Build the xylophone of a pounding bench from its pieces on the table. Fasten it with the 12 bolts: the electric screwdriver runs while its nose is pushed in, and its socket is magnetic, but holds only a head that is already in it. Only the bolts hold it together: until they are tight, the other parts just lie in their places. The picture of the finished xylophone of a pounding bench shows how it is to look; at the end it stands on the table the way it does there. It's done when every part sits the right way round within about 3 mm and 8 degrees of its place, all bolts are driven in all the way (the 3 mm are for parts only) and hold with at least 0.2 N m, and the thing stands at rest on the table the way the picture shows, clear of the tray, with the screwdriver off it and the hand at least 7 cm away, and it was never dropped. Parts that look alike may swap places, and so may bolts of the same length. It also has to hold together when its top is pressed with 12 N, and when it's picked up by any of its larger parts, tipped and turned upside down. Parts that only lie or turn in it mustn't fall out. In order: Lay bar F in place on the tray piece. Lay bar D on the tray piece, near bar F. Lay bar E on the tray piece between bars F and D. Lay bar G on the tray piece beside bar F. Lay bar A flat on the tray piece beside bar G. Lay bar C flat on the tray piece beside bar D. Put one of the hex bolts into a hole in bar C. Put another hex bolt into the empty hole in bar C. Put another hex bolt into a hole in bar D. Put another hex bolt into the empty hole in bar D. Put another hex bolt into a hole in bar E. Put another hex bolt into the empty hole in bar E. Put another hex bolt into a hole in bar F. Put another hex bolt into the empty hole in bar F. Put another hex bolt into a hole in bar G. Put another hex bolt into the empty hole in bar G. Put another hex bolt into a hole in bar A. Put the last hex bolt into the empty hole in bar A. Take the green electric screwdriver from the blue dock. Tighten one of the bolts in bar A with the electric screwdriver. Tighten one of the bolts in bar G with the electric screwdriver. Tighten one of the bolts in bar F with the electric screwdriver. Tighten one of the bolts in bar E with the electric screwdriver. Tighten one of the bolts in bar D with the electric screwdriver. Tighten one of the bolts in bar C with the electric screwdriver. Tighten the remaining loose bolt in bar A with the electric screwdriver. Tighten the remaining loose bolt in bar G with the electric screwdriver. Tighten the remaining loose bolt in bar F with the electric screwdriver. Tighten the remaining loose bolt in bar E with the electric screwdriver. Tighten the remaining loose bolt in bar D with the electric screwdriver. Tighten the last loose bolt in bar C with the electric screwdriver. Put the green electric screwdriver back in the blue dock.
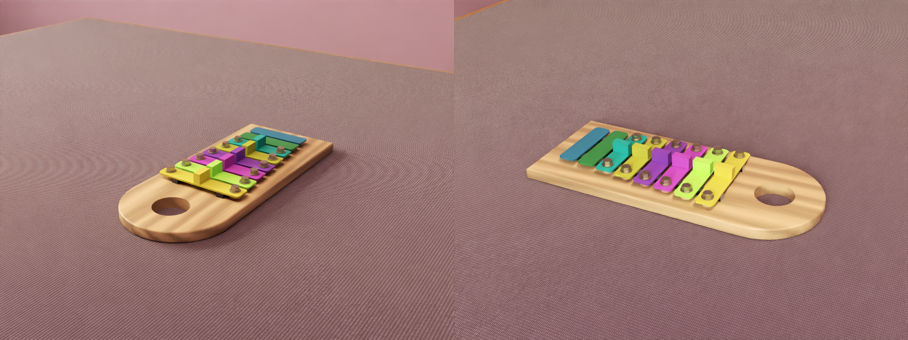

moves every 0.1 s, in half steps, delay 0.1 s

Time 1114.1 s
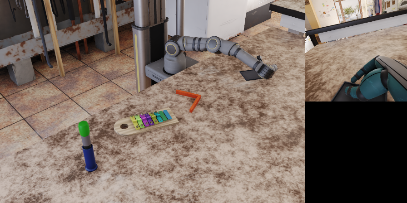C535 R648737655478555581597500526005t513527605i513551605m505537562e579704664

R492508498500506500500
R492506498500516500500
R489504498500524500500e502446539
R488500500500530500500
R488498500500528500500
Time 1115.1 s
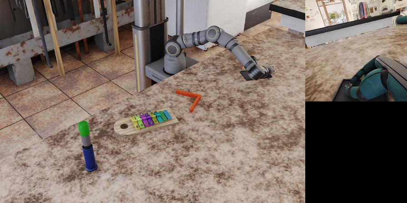C535 R646739655496554584600496507005t513527605i513551605m505537562e578692672

R500502500500500493500
Rt499500500
hold
hold
hold
Rt498500499
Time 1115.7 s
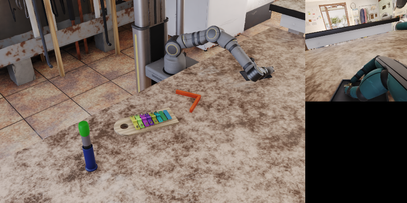C535 R646739655499554584599492507005t514527605i513551605m505537562e578692672

Rt497500499
hold
hold
hold
Rt496501500
hold
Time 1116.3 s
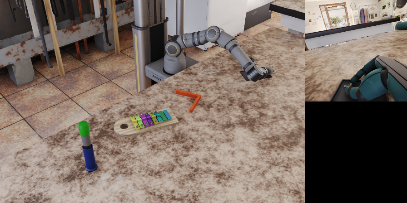C535 R646739655499554584599492507005t514527604i513551605m505537562e578692672

hold
hold
hold
hold
Rt496500500
hold
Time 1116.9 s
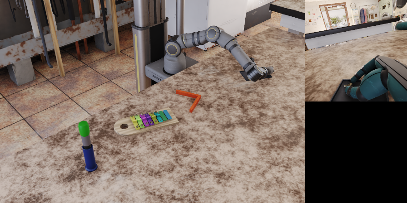C535 R646739655499554584599492507004t513527604i513551605m505537562e578692672

Rt495500500
hold
hold
hold
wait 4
R500500500499500502500t495500500
